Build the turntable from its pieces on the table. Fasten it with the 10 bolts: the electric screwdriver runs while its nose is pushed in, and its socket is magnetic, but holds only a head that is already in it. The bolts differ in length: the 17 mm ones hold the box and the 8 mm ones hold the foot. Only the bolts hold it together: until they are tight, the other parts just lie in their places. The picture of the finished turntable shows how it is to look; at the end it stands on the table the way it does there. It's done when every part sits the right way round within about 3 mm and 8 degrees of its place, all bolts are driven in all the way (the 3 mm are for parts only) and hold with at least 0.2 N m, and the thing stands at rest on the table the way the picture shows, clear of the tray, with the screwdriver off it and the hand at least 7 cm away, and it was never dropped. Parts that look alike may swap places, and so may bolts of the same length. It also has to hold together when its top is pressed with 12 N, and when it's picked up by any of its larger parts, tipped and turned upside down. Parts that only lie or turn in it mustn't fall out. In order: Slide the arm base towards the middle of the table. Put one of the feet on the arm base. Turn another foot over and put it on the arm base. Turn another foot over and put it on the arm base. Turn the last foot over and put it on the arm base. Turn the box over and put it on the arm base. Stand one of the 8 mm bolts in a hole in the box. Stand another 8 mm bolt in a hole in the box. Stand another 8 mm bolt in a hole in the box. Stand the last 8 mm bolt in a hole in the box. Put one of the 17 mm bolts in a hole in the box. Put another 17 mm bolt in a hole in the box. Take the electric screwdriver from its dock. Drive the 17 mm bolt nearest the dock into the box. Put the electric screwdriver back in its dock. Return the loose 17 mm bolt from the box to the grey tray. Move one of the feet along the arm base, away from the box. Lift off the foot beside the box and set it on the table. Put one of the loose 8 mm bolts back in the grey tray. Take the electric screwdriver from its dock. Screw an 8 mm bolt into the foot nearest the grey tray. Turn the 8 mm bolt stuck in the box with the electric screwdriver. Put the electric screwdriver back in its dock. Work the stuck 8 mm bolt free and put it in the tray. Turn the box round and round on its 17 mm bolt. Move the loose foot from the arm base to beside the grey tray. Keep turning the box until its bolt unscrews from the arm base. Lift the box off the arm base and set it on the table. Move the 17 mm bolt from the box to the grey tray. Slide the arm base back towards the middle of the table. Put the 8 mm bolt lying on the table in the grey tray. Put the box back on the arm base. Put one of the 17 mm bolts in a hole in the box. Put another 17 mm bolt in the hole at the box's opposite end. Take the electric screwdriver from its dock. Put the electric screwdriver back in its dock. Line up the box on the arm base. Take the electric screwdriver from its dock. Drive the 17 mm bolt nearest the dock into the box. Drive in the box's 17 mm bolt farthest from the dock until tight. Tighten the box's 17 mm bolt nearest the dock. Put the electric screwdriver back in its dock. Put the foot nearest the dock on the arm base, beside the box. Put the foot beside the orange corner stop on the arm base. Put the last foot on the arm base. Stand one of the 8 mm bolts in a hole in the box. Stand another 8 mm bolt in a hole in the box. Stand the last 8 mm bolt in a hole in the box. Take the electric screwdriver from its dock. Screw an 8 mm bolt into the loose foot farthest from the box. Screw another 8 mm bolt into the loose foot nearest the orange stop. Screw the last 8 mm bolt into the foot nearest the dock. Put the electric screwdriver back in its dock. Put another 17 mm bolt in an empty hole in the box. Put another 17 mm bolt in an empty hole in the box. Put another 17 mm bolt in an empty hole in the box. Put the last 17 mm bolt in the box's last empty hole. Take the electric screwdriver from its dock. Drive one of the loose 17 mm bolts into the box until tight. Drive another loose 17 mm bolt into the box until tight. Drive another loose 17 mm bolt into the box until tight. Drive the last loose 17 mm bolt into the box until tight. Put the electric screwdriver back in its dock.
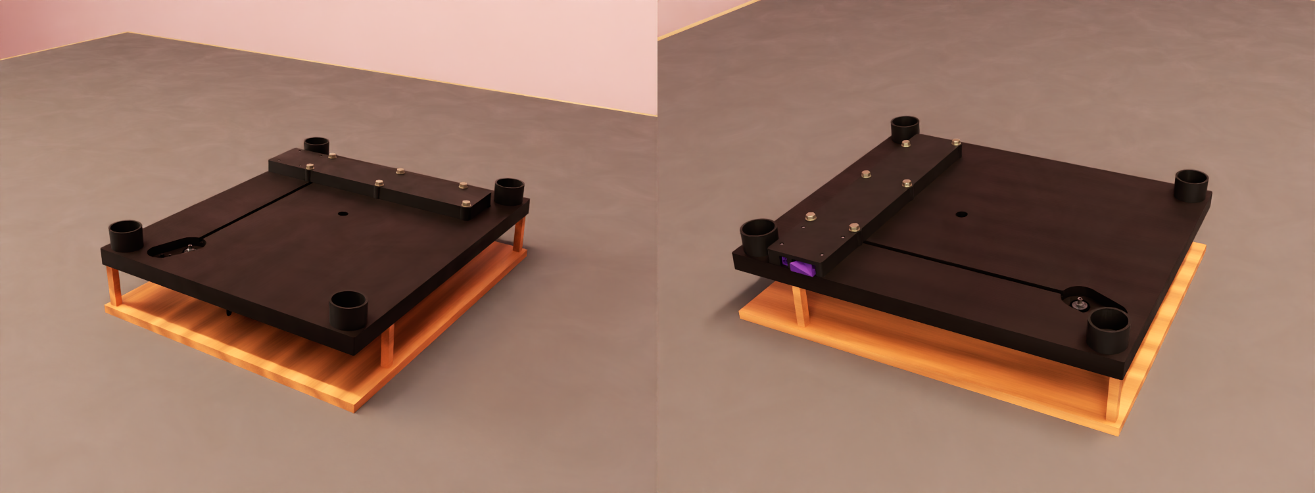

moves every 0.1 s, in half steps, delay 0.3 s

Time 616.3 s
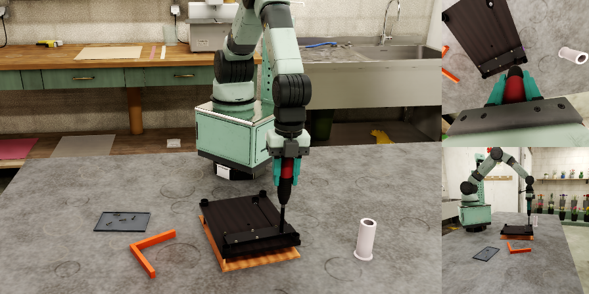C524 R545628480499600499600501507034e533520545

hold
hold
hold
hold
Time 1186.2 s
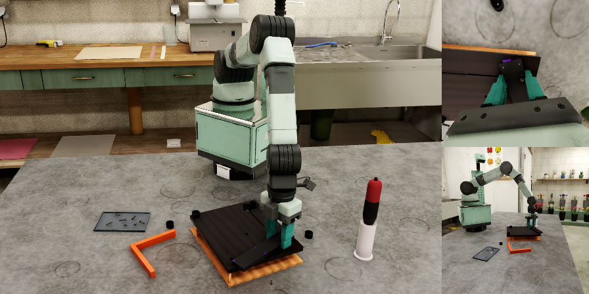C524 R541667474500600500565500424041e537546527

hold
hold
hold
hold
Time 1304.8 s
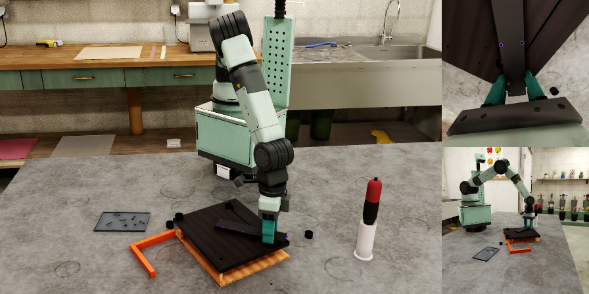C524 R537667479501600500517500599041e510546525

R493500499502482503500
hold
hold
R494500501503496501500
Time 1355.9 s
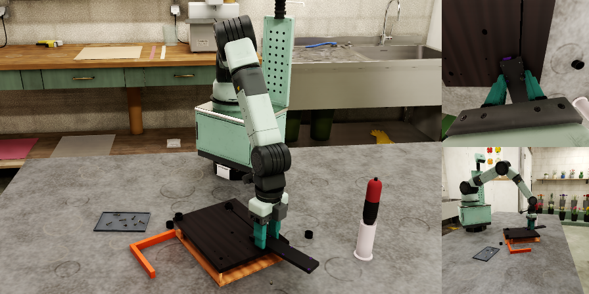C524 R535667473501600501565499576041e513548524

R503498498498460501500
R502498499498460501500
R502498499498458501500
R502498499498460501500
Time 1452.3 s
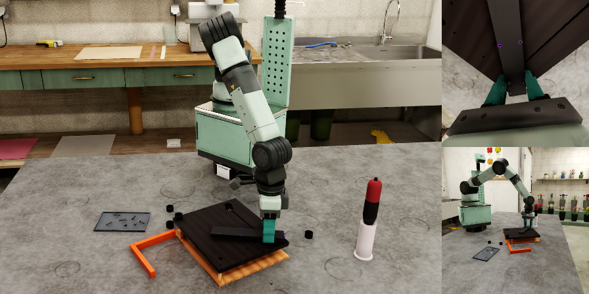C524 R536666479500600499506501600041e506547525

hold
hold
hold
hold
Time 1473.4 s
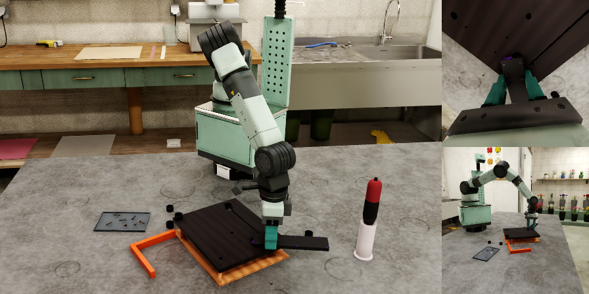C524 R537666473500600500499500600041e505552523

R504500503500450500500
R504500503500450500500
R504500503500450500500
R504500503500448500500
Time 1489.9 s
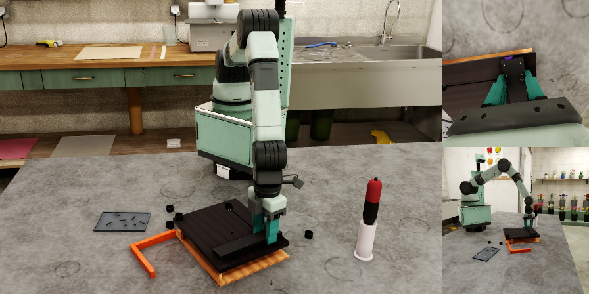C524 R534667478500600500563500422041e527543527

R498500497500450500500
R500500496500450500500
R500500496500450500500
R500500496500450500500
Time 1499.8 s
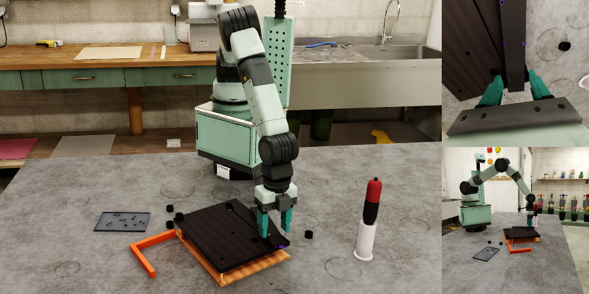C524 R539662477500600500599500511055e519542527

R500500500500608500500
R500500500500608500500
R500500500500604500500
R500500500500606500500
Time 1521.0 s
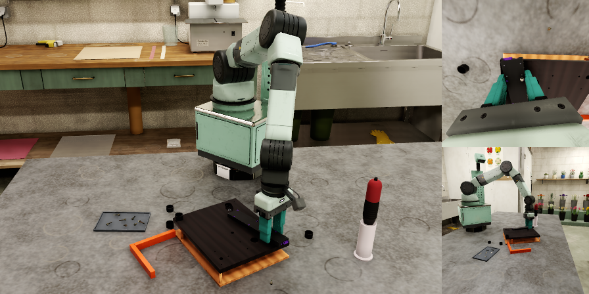C524 R538666479500600501439500421041e543545530

R497500502500450500500
R496500500500450500500
R496500500500450500500
R495500498500450500500
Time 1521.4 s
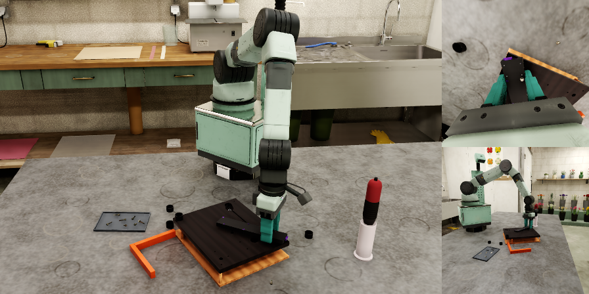C524 R537666479499600500466500406041e539543530

R495500498500450500500
R495500498500450500500
R495500498500452500500
R494500497500450500500
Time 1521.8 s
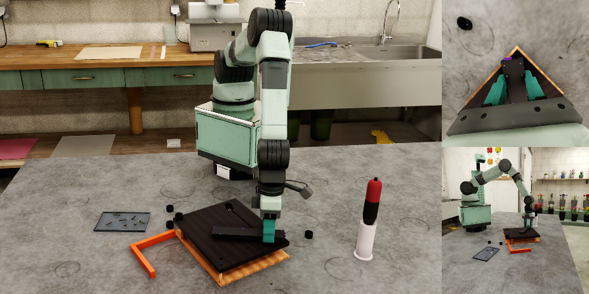C524 R536666479500600500502500400041e535543529

R496500497500450500500
R496500497500450500500
R495500496500450500500
R495500496500450500500
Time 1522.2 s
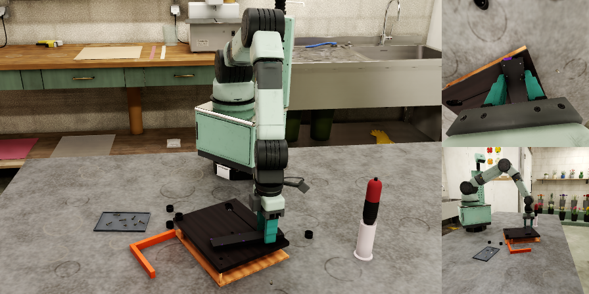C524 R535666478500600500537500407041e531542528

R496500497500450500500
R495500496500450500500
R497500495500450500500
R497500495500450500500
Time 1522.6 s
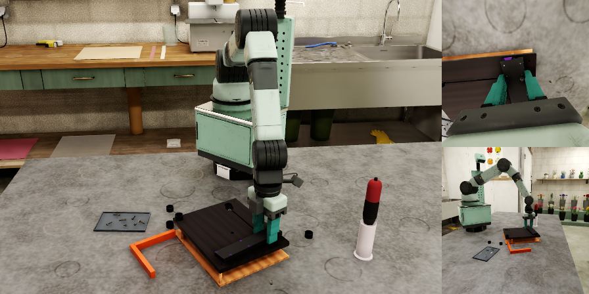C524 R534666478500600500567500426041e526543527

R500500496500450500500
R499500494500450500500
R501500493500450500500
R501500493500450500500
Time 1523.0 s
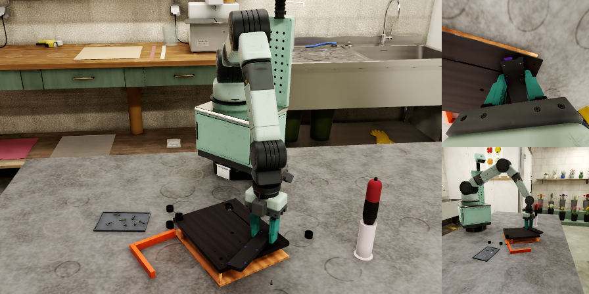C524 R533666477500600500589500455041e522543526

R502500495500450500500
R500500496500450500500
R502500495500450500500
R502500495500450500500
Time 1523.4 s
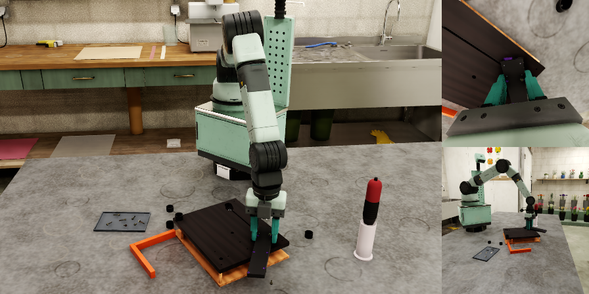C524 R533666475501600500599499489041e518545525

R502500495500450500500
R502498495500450500500
R504498495500450500500
R505500497500452500500
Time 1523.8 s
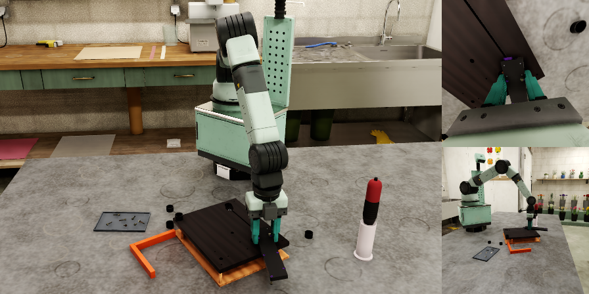C524 R534666474501600500597499525041e514546525

R503500498500452500500
R504500495500452500500
R504500495500450500500
R503500498500450500500e479512496
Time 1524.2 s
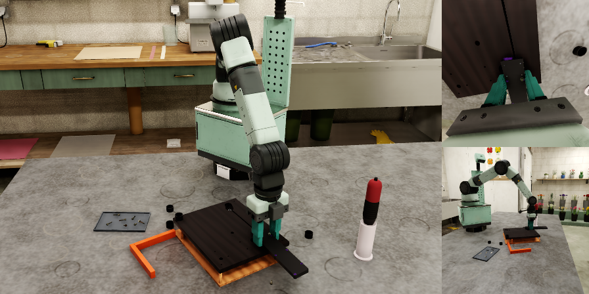C524 R534666473501600501582499557041e511548524

R503500498500450500500
R503500498500450500500
R506500499500450500500
R506500499498450501500
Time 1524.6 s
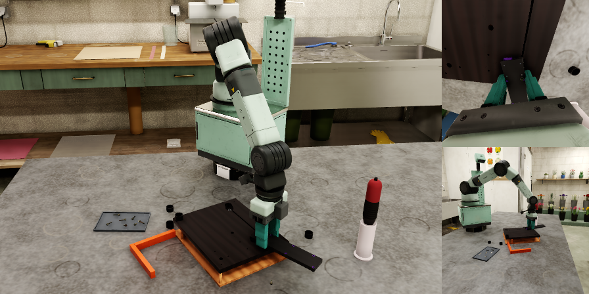C524 R535666473501600501556499583041e507550523

R506500499500450500500
R504500500500452500500
R504500500500450500500
R505500502500450500500
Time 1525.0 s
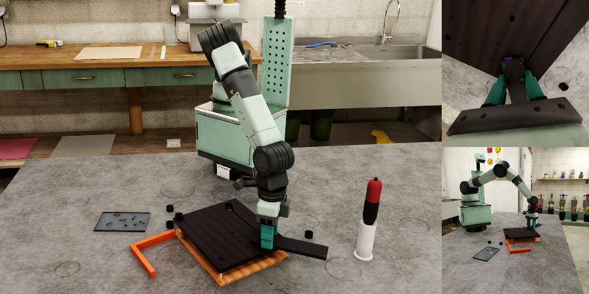C524 R536666472500600501524499597041e505552523

R505500502500450500500
R505500502500450500500
R506500503500450500500
R506500503500452500500
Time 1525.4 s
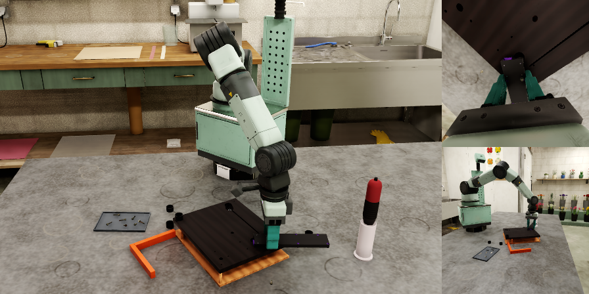C524 R537666473500600501488499599041e503553523

R505500504500452500500
R505500504500452500500
R505500504500450500500
R503500505500448500500
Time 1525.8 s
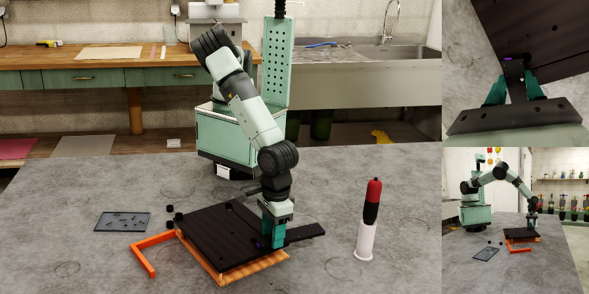C524 R538666473500600501454499589041e501555522

R503500505502450499500
R502500503500450500500
R503500505499452498500
R501500506500450500500e482510501
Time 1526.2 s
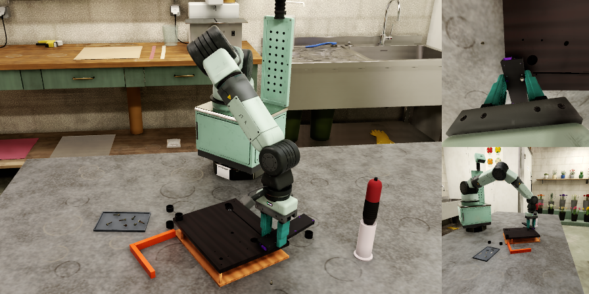C524 R539666474499600502425498566041e499556522

R501500506500450500500
R500500504500450500500
R500500504500452500500
R498500505500452500500
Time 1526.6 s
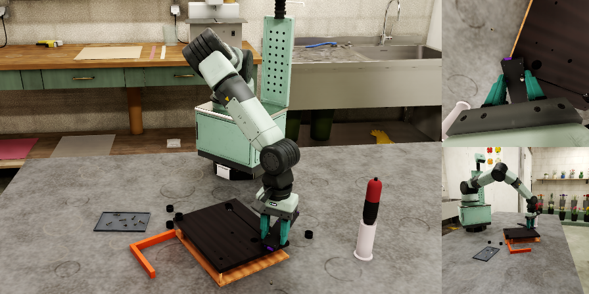C524 R539666475499600501405499531041e496558522

R498500505500450500500
R498500505500452500500
R500500504500458500500
R499500503500468500500
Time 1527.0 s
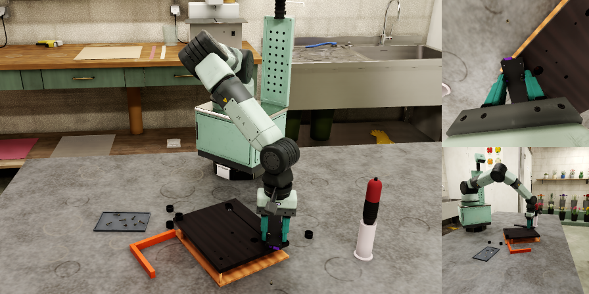C524 R539666476499600501400499496041e493559523

R499500503500476500500
R498500501500484500500
R498500501500492500500
hold
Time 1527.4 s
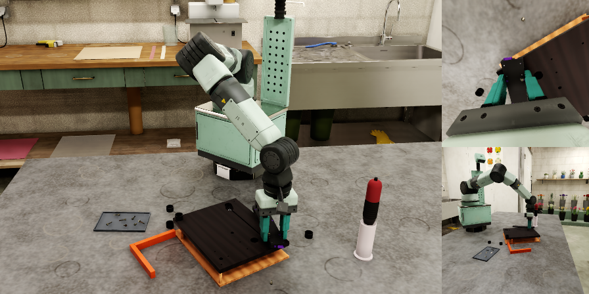C524 R539666477499600501403499476041e492560523

hold
hold
hold
hold
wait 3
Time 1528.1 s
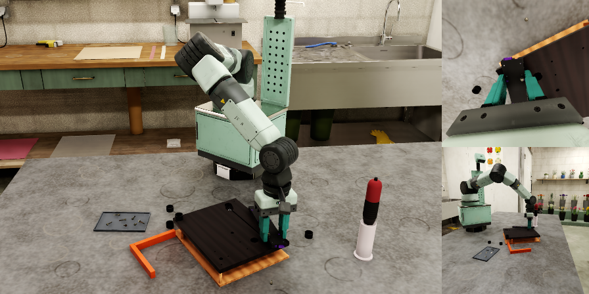C524 R539666477499600501404499472041e492560523

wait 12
R500500500500500500515
hold
hold
hold
hold
R500494500
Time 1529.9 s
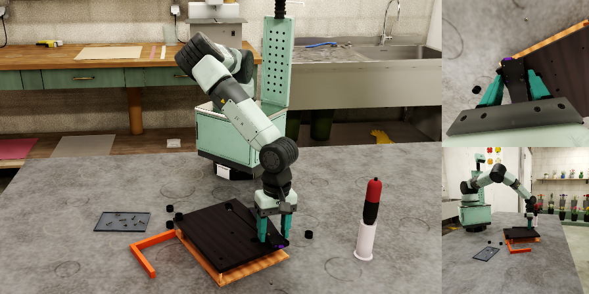C524 R539666477499600501404499472056e492560523

R500486500
R501480502
R501482502
R501488502502508499500
R500494500500524500500
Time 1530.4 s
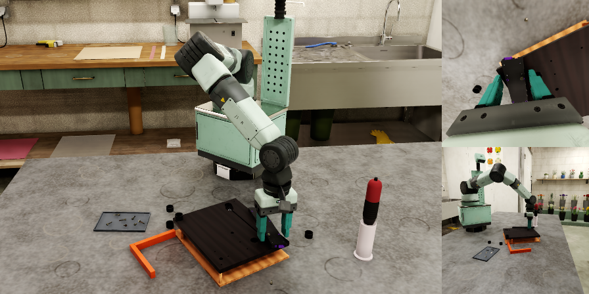C524 R539664477499600500404499472056e491558523

R499498498500548500500
R500500500500570500500e512492500
R500500500500588500500
R501500502500600500500
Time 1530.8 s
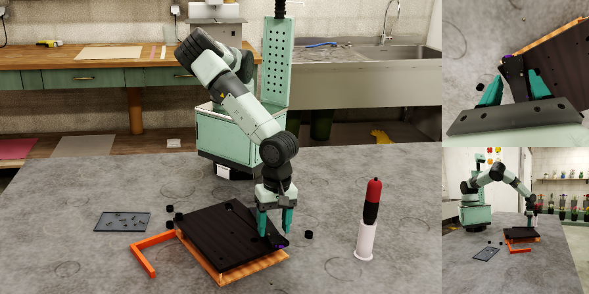C524 R539662477499600501401499483056e492556524

R500500500500604500500
R500500500500606500500
R500500500500608500500
R500500500500606500500
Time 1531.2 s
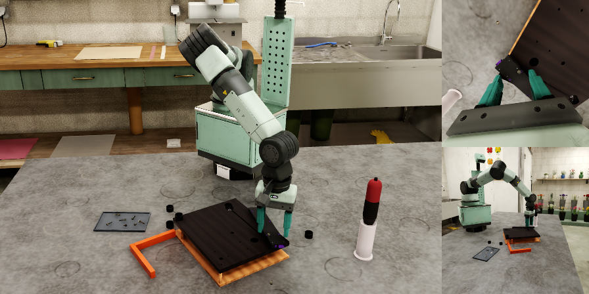C524 R539662477500600501411499546056e496553524

R500500500500608500500
R500498500500606500500
R500498500500608500500
R502500499500608500500
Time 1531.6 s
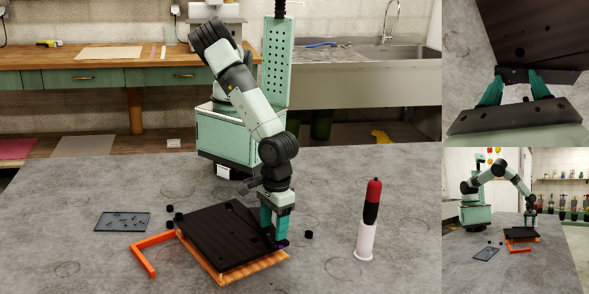C524 R539662477500600501477499597056e502548525

R500500500502608499500e529488502
R499500498500608500500
R499500498500608500500
R501500502500606500500
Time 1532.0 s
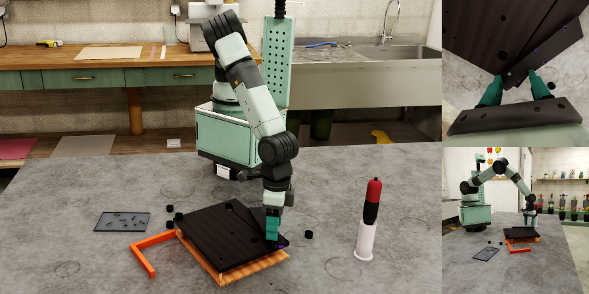C524 R539662477500600501542499591056e509545526

R500500500500608500500
R500500500500606500500
R500500500500604500500
R500500500500606500500
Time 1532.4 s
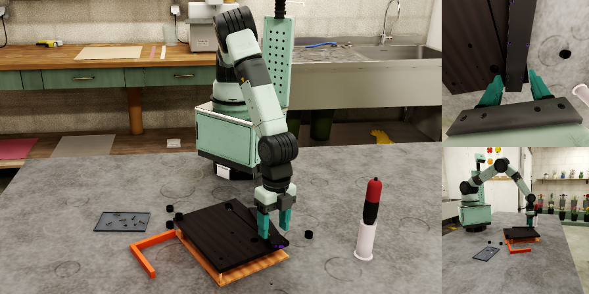C524 R539662477501600500594499534056e517542527

R500500500500608500500
R500500500500606500500
R500500500500606500500
R500500500500606500500
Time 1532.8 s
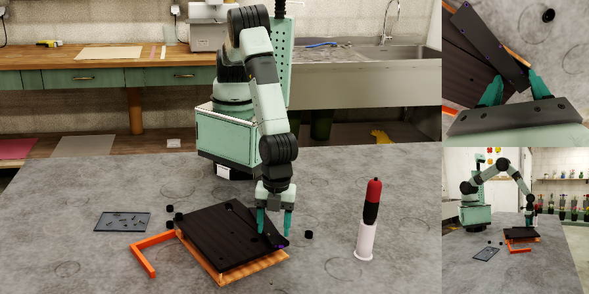C524 R539662477500600500592500460056e526541528

R500500500500606500500
R500500500500606500500
R500500500500606500500e532504507
R500500500500608500500
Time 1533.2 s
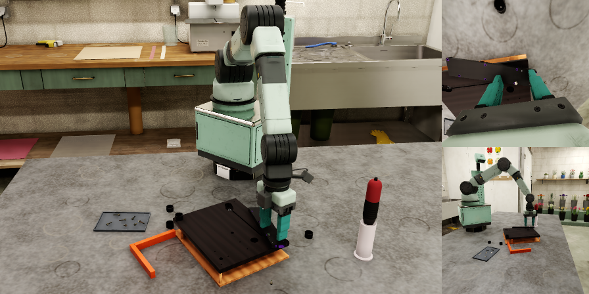C524 R539662477500600500538500407056e534541530

R500500500500606500500
R500500500500606500500
R500500500500604500500
R501500502500596500500
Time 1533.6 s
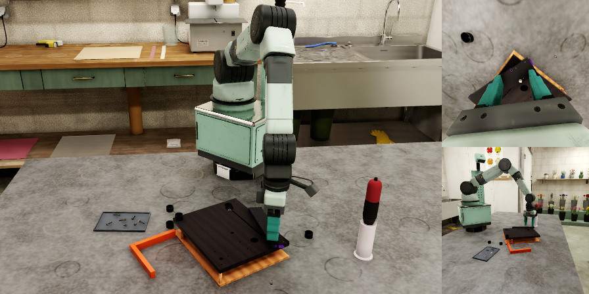C524 R539662477500600501464500407056e541542531

R500500500500576500500
R500500500500554500500
R500500500500532500500
R500500500501514502500
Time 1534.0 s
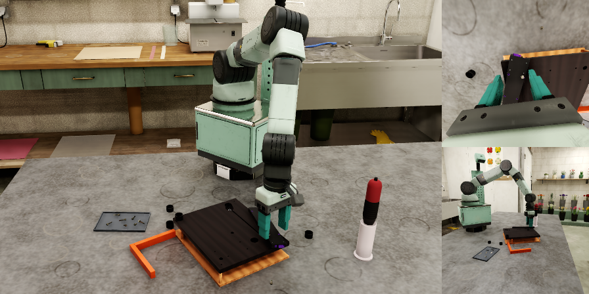C524 R539662477500600501412500453056e548544532

hold
hold
hold
hold
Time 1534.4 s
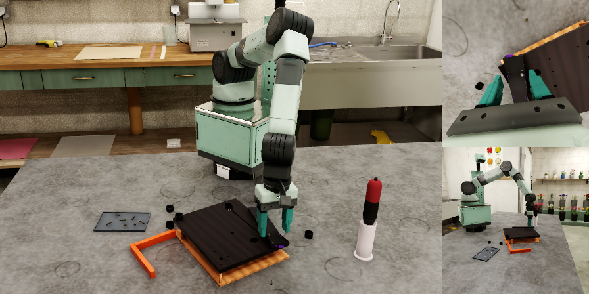C524 R539662477499600501404500473056e550545533

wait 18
R500506500499500498497
R500514500499502498500
R497518499499504498500
R499518498
R499514498
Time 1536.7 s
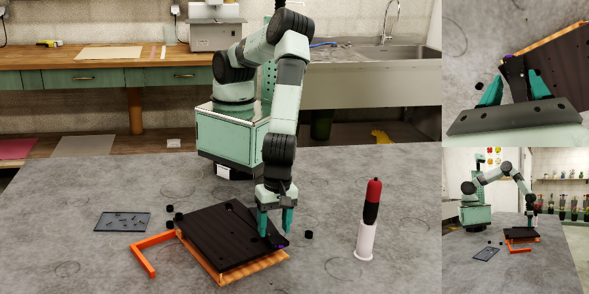C524 R539663477500600501404500473053e549545532

R500510500
R500506500
hold
hold
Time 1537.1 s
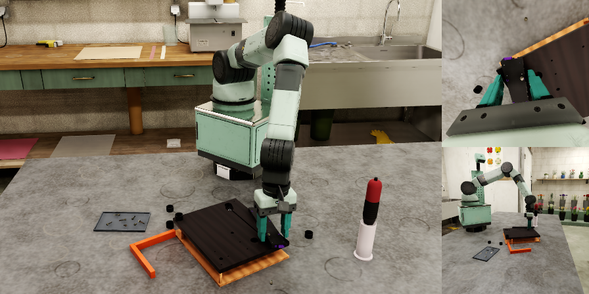C524 R539666477500600501403501474053e549547531

R500498500500500500460
R500498500500500500460
R500500500500500500460
R500500500500500500490
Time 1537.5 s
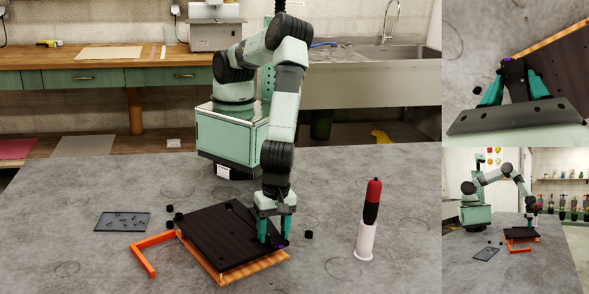C524 R539667477500600501403501474053e549548531

R500500500500500500490
R500500500500500500490
hold
hold
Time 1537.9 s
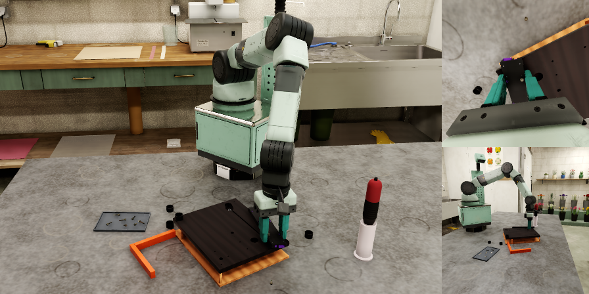C524 R539666477500600501403501474041e549548531

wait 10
R500500500500498500500
R498500501500494500500
R498500501500488500500
R499500503500478500500
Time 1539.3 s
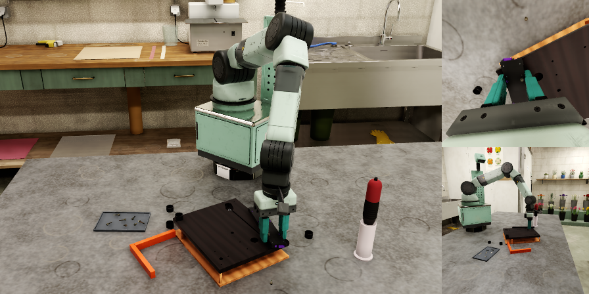C524 R539666477500600501404501473041e549548531

R499500503498470501500
R497502504498460501500
R497502504500454500500
R495500503499450498500
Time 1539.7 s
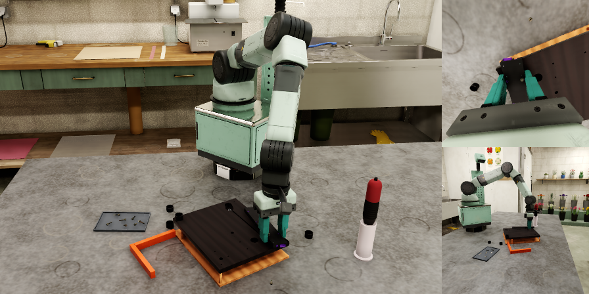C524 R539666478500600501410500457041e548547531

R495500503500450500500
R495500503500450500500
R495500503500450500500
R495500503500450500500
